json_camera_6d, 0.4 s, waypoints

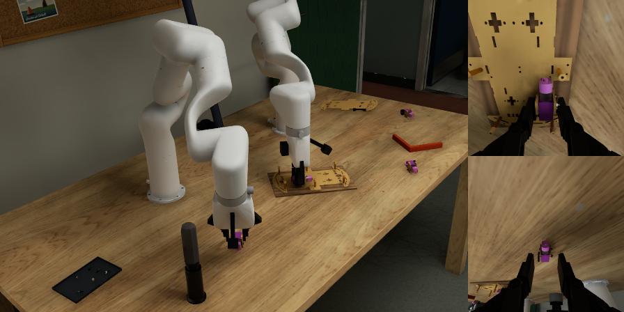R 4 195 1275, 6 69 72, -100 4 5, 36. L 208 62 1600, 6 90 44, 10 43 -90, 36. Camera 815, -6 -90 -44
{"right": {"position": [0.004, 0.195, 1.275], "rotation": [-0.011, 0.720, -0.694, -0.998, 0.036, 0.053], "gripper": 0.036}, "left": {"position": [0.208, 0.062, 1.600], "rotation": [0.993, -0.098, 0.068, 0.104, 0.428, -0.898], "gripper": 0.036}}

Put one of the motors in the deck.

{"right": {"position": [0.005, 0.199, 1.280], "rotation": [-0.010, 0.719, -0.695, -0.998, 0.037, 0.052], "gripper": 0.036}, "left": {"position": [0.208, 0.062, 1.600], "rotation": [0.993, -0.098, 0.068, 0.103, 0.428, -0.898], "gripper": 0.000}}
